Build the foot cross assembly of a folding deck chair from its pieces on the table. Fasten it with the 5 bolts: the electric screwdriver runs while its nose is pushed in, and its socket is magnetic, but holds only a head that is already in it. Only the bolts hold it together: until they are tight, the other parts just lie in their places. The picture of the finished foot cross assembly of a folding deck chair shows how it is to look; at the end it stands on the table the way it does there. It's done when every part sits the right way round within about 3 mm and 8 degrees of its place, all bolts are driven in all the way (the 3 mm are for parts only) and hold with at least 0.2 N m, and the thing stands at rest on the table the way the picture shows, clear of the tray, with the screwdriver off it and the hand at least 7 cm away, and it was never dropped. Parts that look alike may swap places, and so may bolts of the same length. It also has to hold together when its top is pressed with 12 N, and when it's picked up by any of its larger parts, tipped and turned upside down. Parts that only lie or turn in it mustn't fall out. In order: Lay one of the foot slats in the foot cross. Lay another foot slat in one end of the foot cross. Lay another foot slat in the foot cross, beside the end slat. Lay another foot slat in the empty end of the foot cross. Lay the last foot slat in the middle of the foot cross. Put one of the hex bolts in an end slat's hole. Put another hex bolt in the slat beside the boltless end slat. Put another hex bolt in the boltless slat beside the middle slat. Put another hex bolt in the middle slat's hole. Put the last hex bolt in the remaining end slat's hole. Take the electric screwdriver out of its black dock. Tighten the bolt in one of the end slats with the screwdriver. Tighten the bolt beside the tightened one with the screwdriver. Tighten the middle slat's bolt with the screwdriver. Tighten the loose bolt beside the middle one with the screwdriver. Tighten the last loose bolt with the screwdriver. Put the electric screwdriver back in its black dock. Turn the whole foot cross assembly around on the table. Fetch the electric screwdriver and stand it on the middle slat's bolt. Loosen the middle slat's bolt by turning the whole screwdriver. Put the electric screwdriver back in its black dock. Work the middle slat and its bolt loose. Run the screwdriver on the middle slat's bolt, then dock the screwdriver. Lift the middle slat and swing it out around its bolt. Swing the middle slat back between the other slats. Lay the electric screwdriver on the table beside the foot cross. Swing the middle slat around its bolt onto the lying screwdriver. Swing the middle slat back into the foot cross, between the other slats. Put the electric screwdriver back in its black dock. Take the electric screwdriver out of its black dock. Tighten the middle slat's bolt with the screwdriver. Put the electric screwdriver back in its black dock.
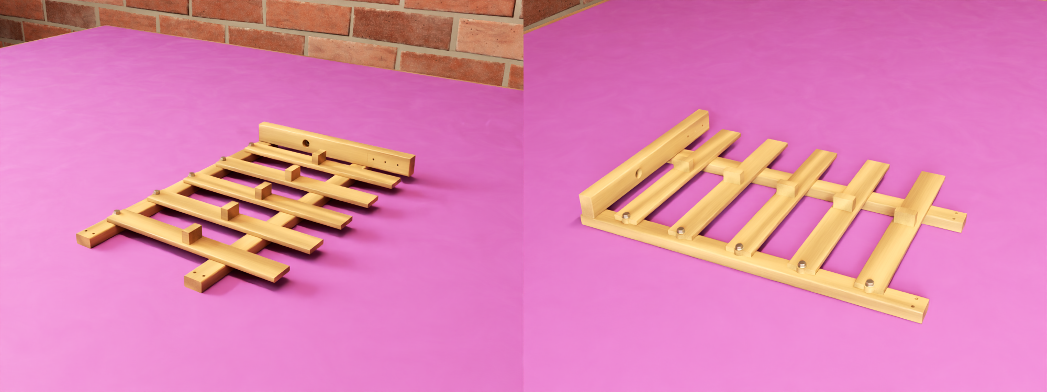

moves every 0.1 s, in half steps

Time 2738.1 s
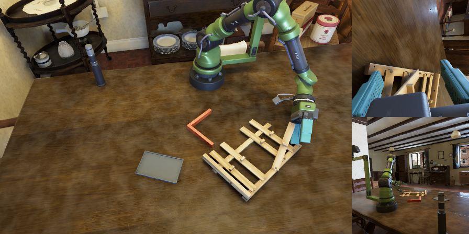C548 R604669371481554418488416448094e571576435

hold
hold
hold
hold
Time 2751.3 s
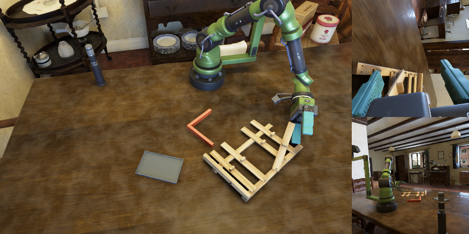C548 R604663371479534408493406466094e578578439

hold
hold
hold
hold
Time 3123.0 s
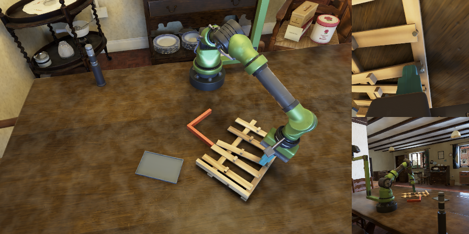C548 R572679359476597503574521436000e540590411

R499506501
R499498501
R499488501
R500478500
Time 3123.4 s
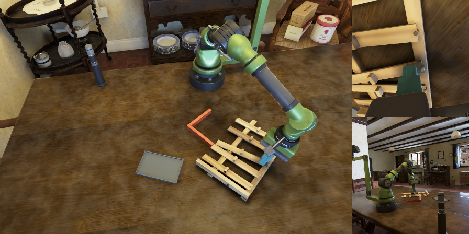C548 R572678360475597503574521436000e540590411

R501474499
R501478499
R500484500
R500490500
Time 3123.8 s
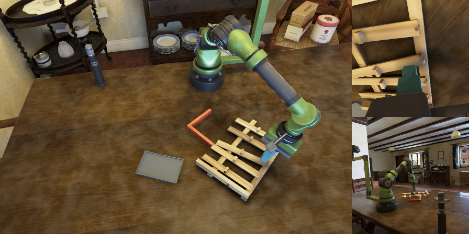C548 R572673360475597503574521436000e540588413

hold
hold
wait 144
R500496500
R497490500
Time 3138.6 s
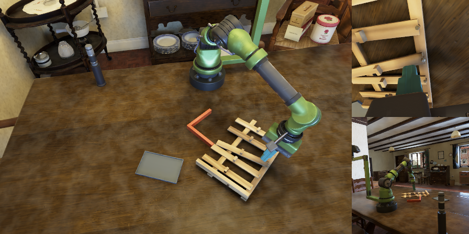C548 R572673359475597503574521436000e540588413

R493478504
R483462514499504501500
R465452524496508504540
R444452536490514507540
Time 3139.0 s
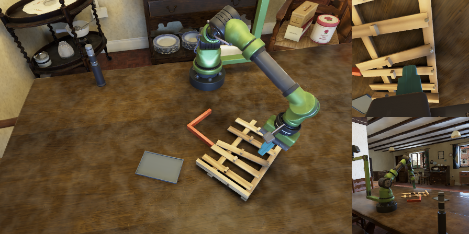C548 R568665362474597502572520434000e537581417

R429460547488518508540
R420472552487520509540
R415480555488520511540
R413484556488520511536e474454566
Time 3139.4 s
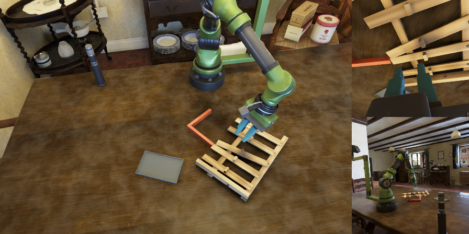C548 R551658374468595496560518422031e530568432

R415486555488522511500
R413486556490522512500
R412486558490520515500
R413486559490520515500
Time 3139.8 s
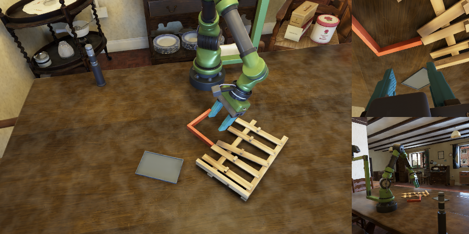C548 R531655386458591494545515412052e527559447

R413486559491520514500
R412486558491520514500
R412484558491520514500
R410484559492520515500
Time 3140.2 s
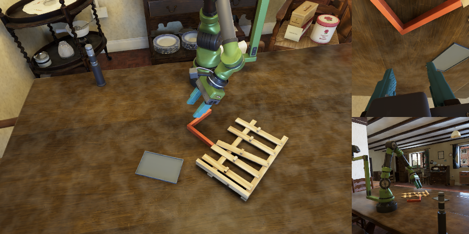C548 R514652398449586494532512406052e531554462

R412484561492522515500
R413484562494520517500
R414484563494520517500
R413484562494520517500
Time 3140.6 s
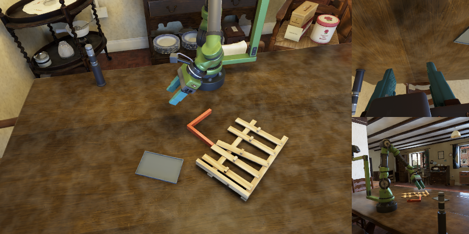C548 R492649413438578498513508401052e535552472

R413484559497520517500
R414484561498520518500
R416484562498520518500
R416486562498520518500
